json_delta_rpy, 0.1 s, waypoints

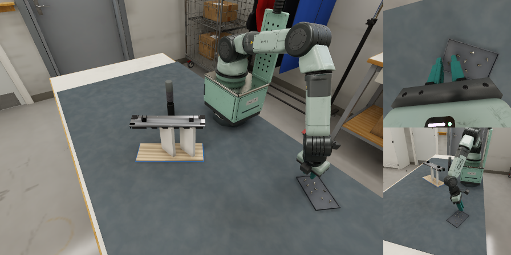R 28 503 813, -40 0 -92, 1 100 0, 22. Camera 703 676 1482, -42 -64 -65, -84 55 0

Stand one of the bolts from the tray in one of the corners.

{"arm": {"position": {"x": -2.9, "y": 0.9, "z": -18.4}, "rotation": {"roll": 0.2, "pitch": 0.3, "yaw": -0.4}, "grip": 0.23}}
